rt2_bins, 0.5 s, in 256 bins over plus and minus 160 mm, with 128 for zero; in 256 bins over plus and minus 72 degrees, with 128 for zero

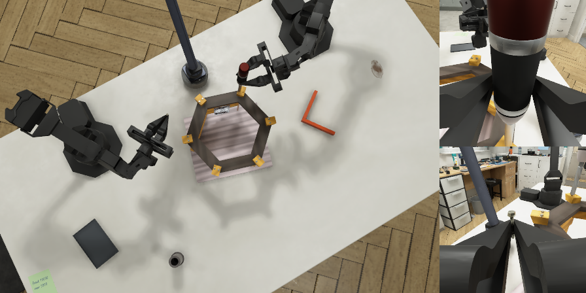R 169 -180 255, -49 85 -18, 86 51 7, 2. L 191 75 320, -19 -94 -29, -98 20 0, 30. Camera 515 -192 1414, -16 10 -98, 50 87 0

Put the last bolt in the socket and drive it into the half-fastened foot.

0 117 139 136 129 133 128 255 128 128 127 128 128 128 157
